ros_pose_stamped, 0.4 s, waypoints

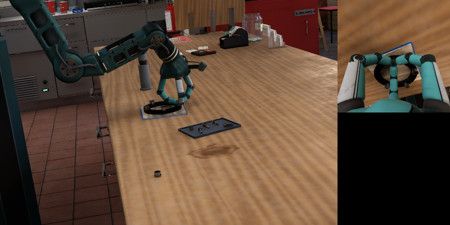R 433 260 781, 0 0 -100, -47 -88 0, 12, tips 0 -15 136, 12 7 137, -12 7 136. Base. Camera 995 -1219 1194, -36 89 -27, 93 35 -11
pose: {position: {x: 0.4332, y: 0.2602, z: 0.7812}, orientation: {x: -0.970, y: 0.243, z: -0.001, w: 0.002}}
gripper: {position: 0.0124}
thumb: {thumb_x: 0.0000, thumb_y: -0.0151, thumb_z: 0.1359}
index: {index_x: 0.0123, index_y: 0.0071, index_z: 0.1365}
middle: {middle_x: -0.0123, middle_y: 0.0071, middle_z: 0.1364}
base: {forward: 0.0000, left: 0.0000, turn_left: 0.000}

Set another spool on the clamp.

pose: {position: {x: 0.4332, y: 0.2602, z: 0.7772}, orientation: {x: -0.970, y: 0.243, z: -0.001, w: 0.002}}
gripper: {position: 0.0147}
thumb: {thumb_x: 0.0000, thumb_y: -0.0161, thumb_z: 0.1359}
index: {index_x: 0.0135, index_y: 0.0082, index_z: 0.1362}
middle: {middle_x: -0.0136, middle_y: 0.0083, middle_z: 0.1361}
base: {forward: -0.0001, left: 0.0000, turn_left: 0.001}
